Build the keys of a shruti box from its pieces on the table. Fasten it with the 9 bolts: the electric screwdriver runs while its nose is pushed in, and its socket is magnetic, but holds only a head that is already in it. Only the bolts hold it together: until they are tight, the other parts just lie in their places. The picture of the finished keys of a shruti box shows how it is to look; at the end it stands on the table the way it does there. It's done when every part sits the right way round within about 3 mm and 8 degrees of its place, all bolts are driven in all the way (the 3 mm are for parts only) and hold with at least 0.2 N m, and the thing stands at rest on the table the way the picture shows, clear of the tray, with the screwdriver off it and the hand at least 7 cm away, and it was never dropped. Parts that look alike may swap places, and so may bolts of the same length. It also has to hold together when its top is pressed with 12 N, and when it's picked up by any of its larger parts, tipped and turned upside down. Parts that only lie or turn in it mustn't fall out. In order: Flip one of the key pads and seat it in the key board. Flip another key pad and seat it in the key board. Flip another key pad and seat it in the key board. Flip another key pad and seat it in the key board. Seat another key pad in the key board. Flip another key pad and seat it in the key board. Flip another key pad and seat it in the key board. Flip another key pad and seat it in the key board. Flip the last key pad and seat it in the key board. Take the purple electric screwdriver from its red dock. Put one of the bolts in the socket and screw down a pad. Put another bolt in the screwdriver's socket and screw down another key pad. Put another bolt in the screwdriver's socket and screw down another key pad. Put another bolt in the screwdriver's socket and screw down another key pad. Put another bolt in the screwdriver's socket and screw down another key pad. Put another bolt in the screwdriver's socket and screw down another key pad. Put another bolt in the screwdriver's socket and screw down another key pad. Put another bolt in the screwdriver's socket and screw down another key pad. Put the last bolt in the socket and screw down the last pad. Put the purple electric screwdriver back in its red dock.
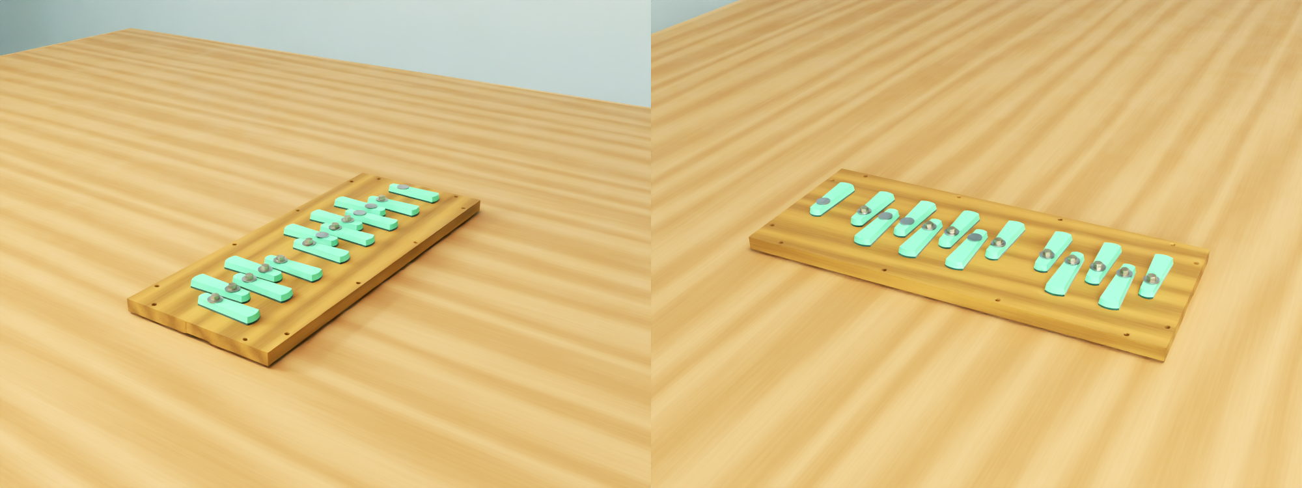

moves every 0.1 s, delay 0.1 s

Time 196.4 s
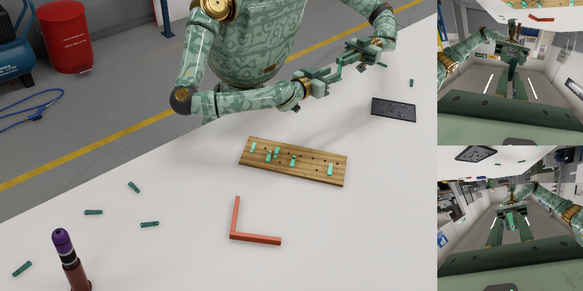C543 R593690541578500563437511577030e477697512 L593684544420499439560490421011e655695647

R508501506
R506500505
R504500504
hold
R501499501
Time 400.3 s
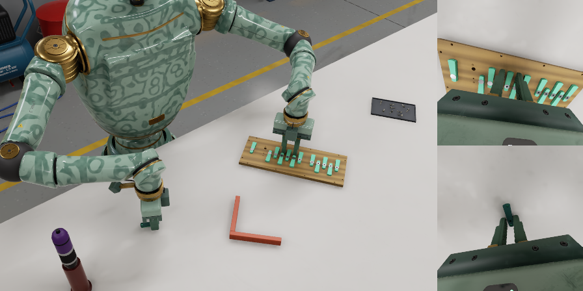C543 R460737426503600502485498599013e388674423 L555734495499600500596501472023e564681567

R500499501500500500497
L500500501500500500497
R500500500500500500497
R500500500
hold
L500500500
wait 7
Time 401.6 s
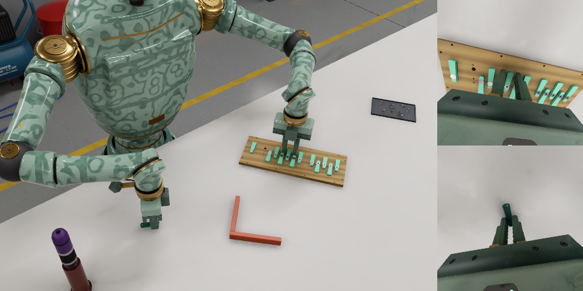C543 R460737426503600502485498599011e388674423 L555734496499600500596501472021e564681567

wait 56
R500498501500500500497 L500498500
R500496501500500500497 L500496500
R500491501500500499497 L499490500e500499500
R500485501500500499497 L498484500499499501500
R502480503502501498497 L493479498497498504500
R506477506505503495497 L487476497495497508500
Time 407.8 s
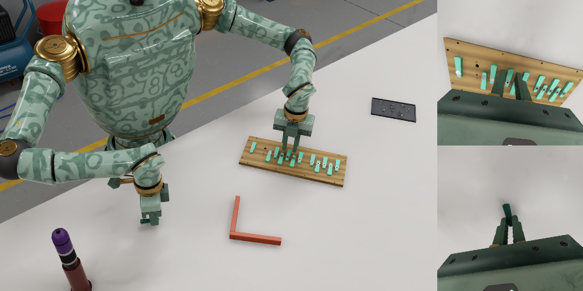C543 R460731427504600503485497599011e387671423 L554728495496600498596503473021e564679567

R511474511509506490504 L477475494491495514509
R515473518513508485500 L468474491487492521500
R519473523517510481500 L462473490485491526500
R522473526521511479500 L458473488484491529500
R523473525523511479500 L457472488484491530500
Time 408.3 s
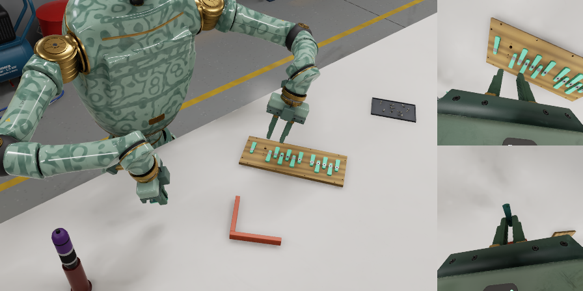C543 R467719435529593522495478598011e382669423 L540716491467591476594529481030e565678572

R522473525523510479500 L458472488485491532500
R522472525524510480500 L459471489486492533500
R522471525525509481500 L459470489486492533500
R522470525527508481500 L460469490487493533500
R522469525527507481500 L461468491488495534500
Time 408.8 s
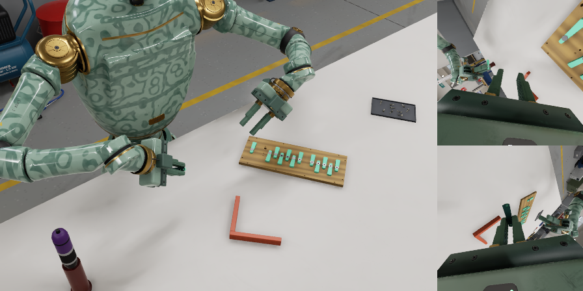C543 R480703450565557550496436577011e374677427 L515699484428546447563575480030e560689582

R521469524528506482500 L463470491488497532500e480536501
R520469523528505483500 L466473490490497528500
R520471522526504484500 L470479489492498522500
R520474520523503486500 L474486489495499515500
R519480517517502489500 L481494491497499509500
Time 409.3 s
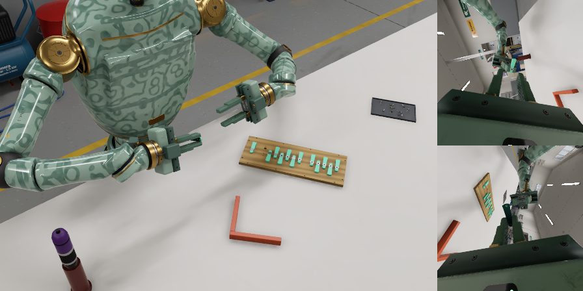C543 R490689461579513560481412544011e375688431 L500686479420505440528591469030e552702581

R517487515511501493500 L488498493
R513493512506500496500 L494500496
R508497508
R504499505
hold
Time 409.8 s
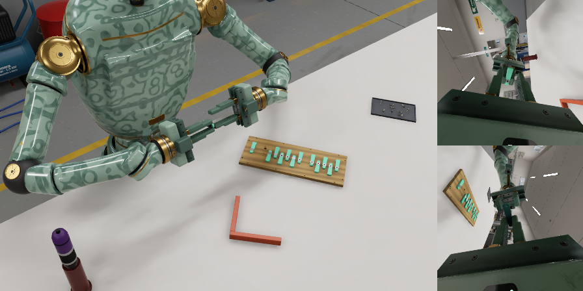C543 R498684468580497560474409531011e383697434 L495686476420499440524592468030e549707577

R500500501
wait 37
L499499500
L498499499
L496499498
L494500496
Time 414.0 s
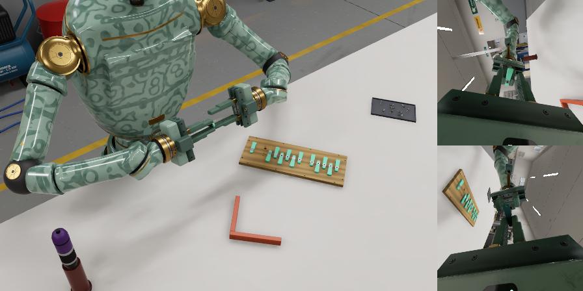C543 R498684468580497560474409531011e383697434 L495686475420500440524592468030e549707577

L493499495499500500500
L493499495
L493499496
L495500497
L497500498
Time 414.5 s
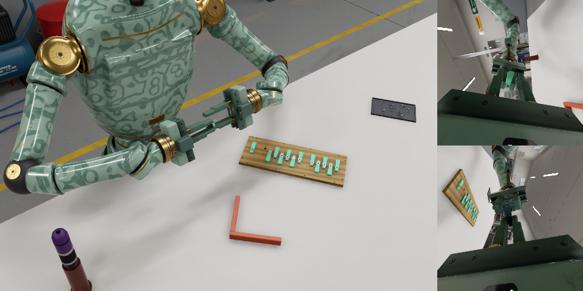C543 R498684468580497560474409531011e383697434 L491685473420499440524591467030e548708574

hold
hold
L500499500500500500480
hold
hold
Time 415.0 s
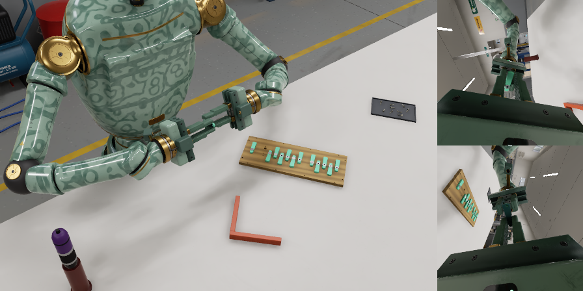C543 R498684468580497560474409531011e383697434 L491686472420499440524591467013e548708573

L500500501500500500496
hold
L500500501500500500496
L499500501500500500504
hold
hold
L500499500
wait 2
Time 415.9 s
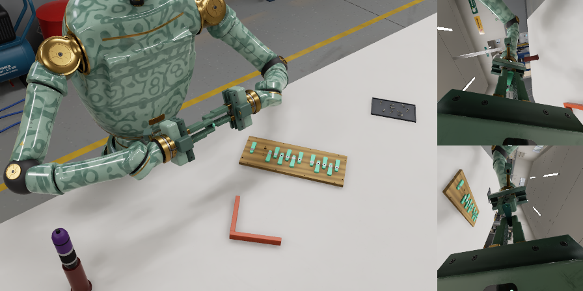C543 R498684468580497560474409531011e383697434 L491686472420499440524591467013e548708573

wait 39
R500500500500500500514
R500500500500500500513
hold
hold
R499499500 L500500501
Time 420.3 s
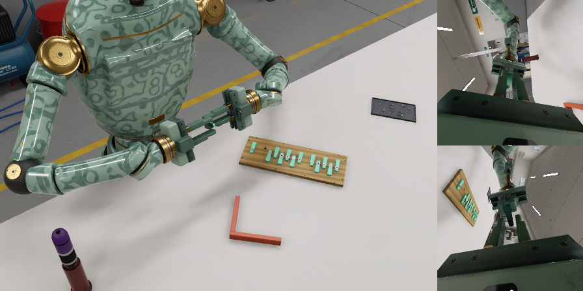C543 R498684468580497560474409531024e383697434 L491686472420499440524591467013e548708573

R497499499 L502501503500500499500
R494499497 L506503505501500496500
R491499494e490495499 L512507508503501491500
R487500491 L518512511505501485500
R482500488 L523519514507501478500
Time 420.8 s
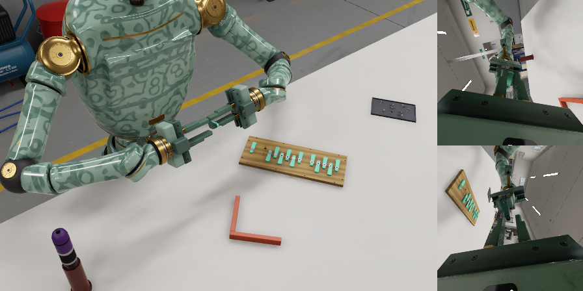C543 R495684466580497560474409531024e380696434 L495688475420508440532590469013e550705575

R479499486e481502507 L526523516509502473500
R478499485e482505509 L528525517511504471500
R481500486 L529525517512505470500
R486500489e490504506 L529525517512506470500
R492499493 L529525517512507470500
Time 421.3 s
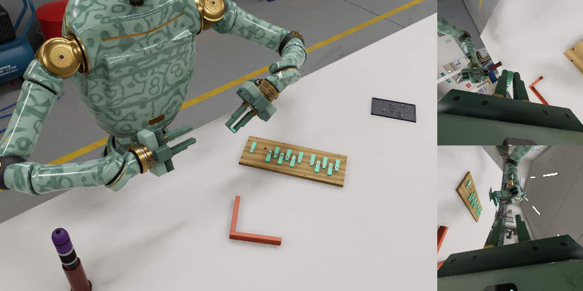C543 R485684458580497560474409531024e371696436 L509701483433555450570568481013e561689579

L529525517513507470500
L529523518513508470500
L530522518514509471500
L530521518515509473500
L529520518516509474500
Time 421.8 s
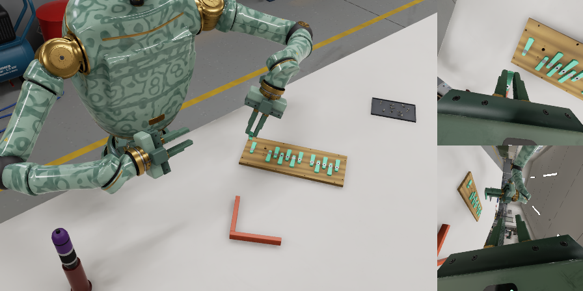C543 R483684457580497560474409531024e370697437 L526714493467591476594528480013e565678574

L526520516514509477500
L520521512512507482500
L513522509509505488500
L507521506504503493500
L503518503501501497500
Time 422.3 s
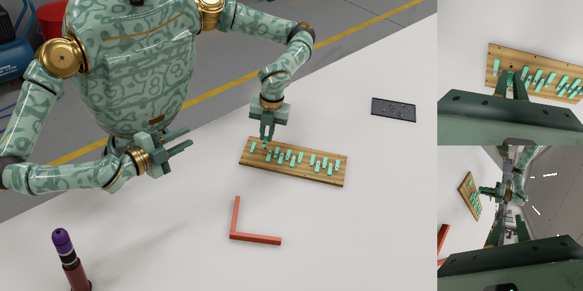C543 R483684457580497560474409531024e370697437 L537726500497600499596502472013e566675567

L500513502
L499507501
hold
hold
hold
hold
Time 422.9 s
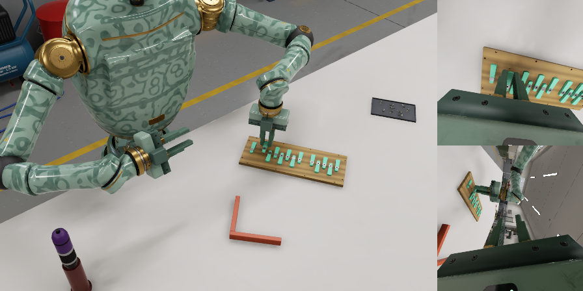C543 R483684457580497560474409531024e370697437 L537730501498600499596501471013e565678567

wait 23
L500500500
L500502500
L499504501500501500500
L499506501
L500506501499501500500
L500506501
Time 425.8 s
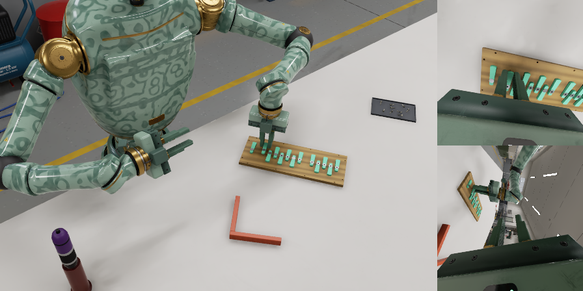C543 R483684457580497560474409531024e370697437 L537733501498600499595501470013e564679568

L500504501
L500503500
L500502500
hold
hold
L500501500
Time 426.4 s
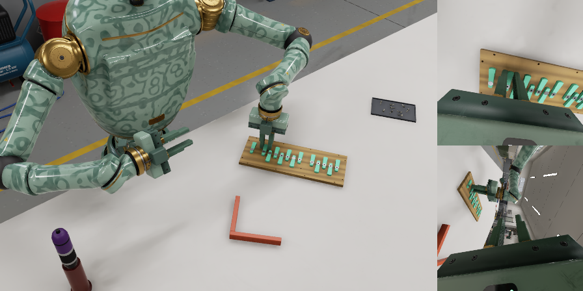C543 R483684457580497560474409531024e370697437 L537734501498600498595501470013e564680568

L500501500500500500514
L500501500500500500508
hold
hold
hold
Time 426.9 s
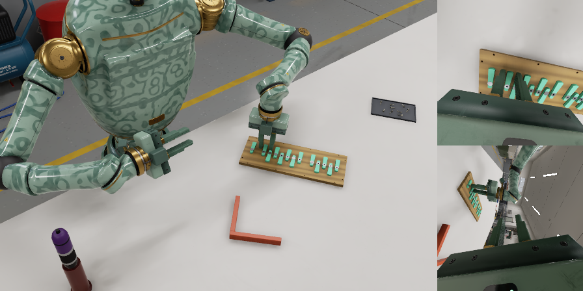C543 R483684457580497560474409531024e370697437 L538734501498600498595501470021e564680568

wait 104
R499499498 L500500500
R499498494499500502500 L500498500
R498497486497500504500 L499494500
R497494476495500507500 L499489500
R496492467493500510536 L499484500
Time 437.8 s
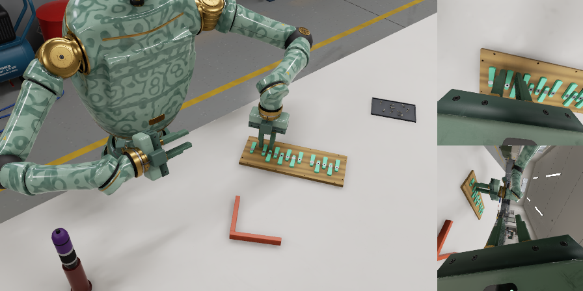C543 R483683453580502560477409534024e370694436 L538733501498600498595501470021e564679568

R494490460491501513500 L500480500
R492488455490501515500 L501478500e502491499
R491488453489500515500 L500479501
R489489452489500515500 L499481501
R487491453488501516500 L499486500
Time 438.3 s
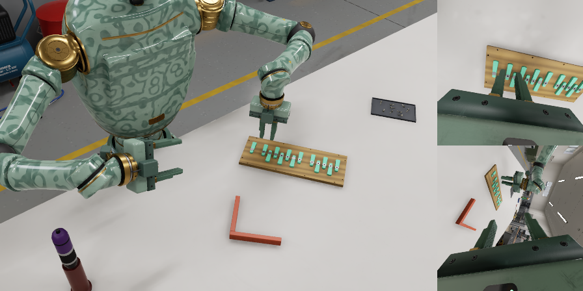C543 R478677427575534556501414551060e376676426 L538722501498600498595501470021e566673567

R485491454488501517500 L500491500
R482492455487500518500
R478494457487500518500
R475495461487501518500
R471495465487501518500 L499499500
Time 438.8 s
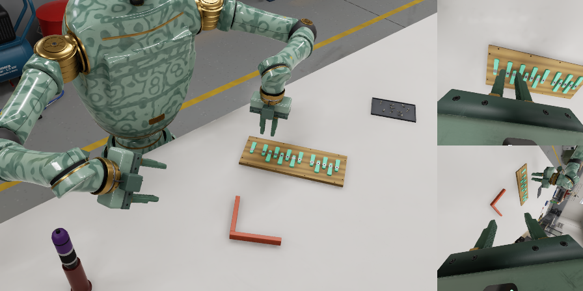C543 R469674405562564546524429567060e383663422 L538720501498600498595501470021e566672567

R467495468486501518500
R463498472486501518500
R460500476487501518500
R458502479487500518500
R456502482487500518500
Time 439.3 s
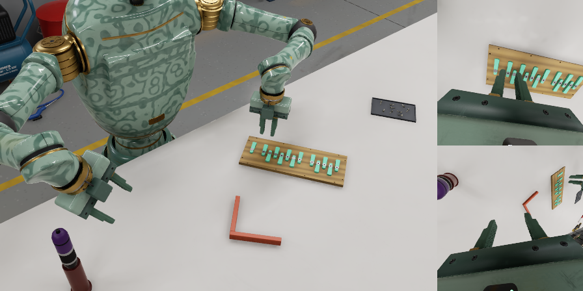C543 R450672389538589526544458579060e384650422 L538719501498600498595501470021e566672567

R454502485487500518500
R453503488487500518500
R456505491488500516500e477493507
R464507493491500512500
R475508496494500509500
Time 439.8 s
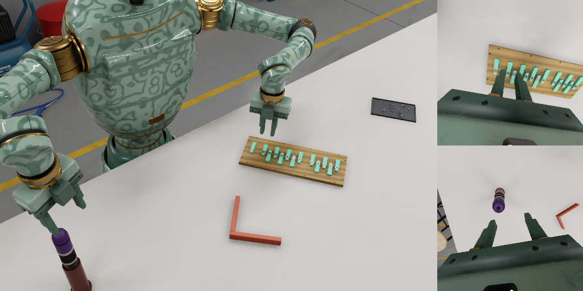C543 R425674381509600503552493585060e372645425 L537719501498600498595501470021e566672567

R487508498497500505500
R495506499499500502500
R498502500500500501500
hold
hold
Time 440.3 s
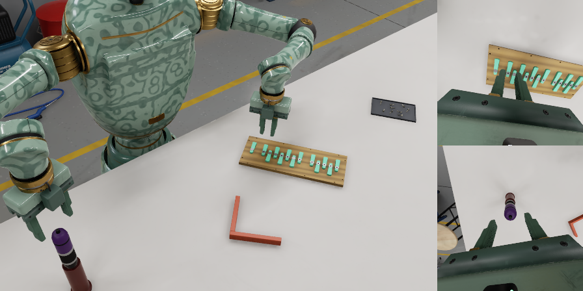C543 R421676380504600500553498585060e371646425 L537719501498600498595501470021e566672567

hold
R500500501
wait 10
R500502500
R500506500
R501513500
R501520500
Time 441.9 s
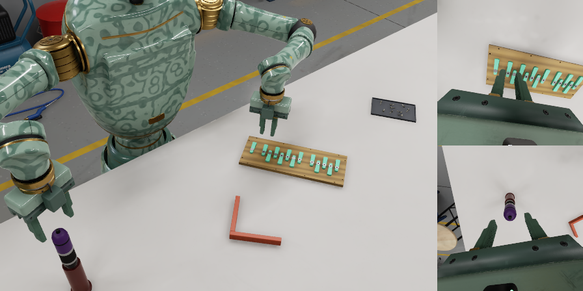C543 R421677380504600500553498585060e371647425 L538719501498600498595501470021e566672567

R500526500
R498529500
R498528501
R499526501
R500522501
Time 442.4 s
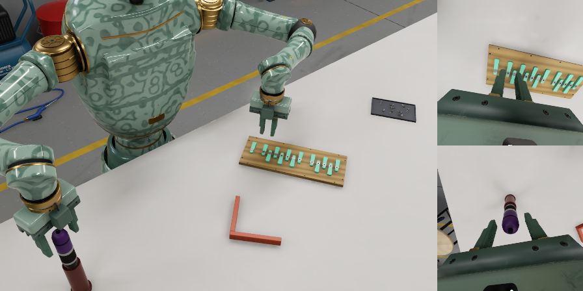C543 R421692380503600500553498585060e368655426 L537719501498600498595501470021e566672567

R500517501
R499511501
R500505501
R500502501
hold
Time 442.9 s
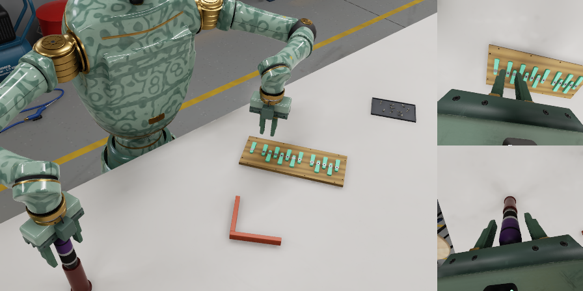C543 R421699380504600500553498585060e367657426 L537719501498600498595501470021e566672567

hold
R499499500499500500460
R500499500499500500460
R500499500500500500460
R500499500500500500490
